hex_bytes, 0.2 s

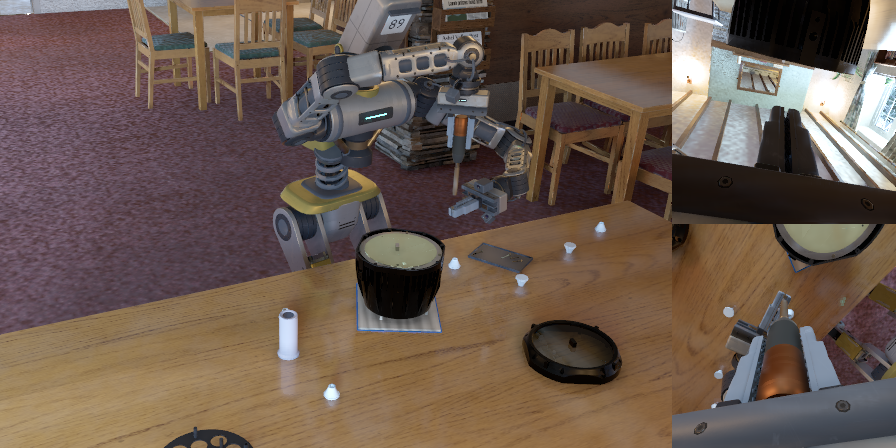R 298 606 1696, 1 100 0, -97 1 22, 31. L 306 785 1702, -80 14 -58, 58 0 -81, 3. Base. Camera 991, 1 44 90, 100 -2 0

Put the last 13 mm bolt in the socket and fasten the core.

80680B87E800800800FFF800800800800800800F37800800800
